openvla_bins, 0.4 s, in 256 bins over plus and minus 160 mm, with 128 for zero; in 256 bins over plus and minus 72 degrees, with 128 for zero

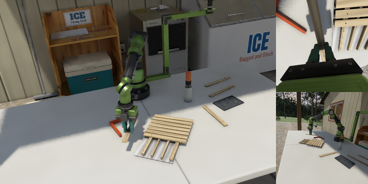R -43 176 1280, 8 87 49, 97 6 -25, 22. Camera 1622, -8 -87 -49

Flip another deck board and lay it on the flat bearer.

164 128 123 132 179 157 54
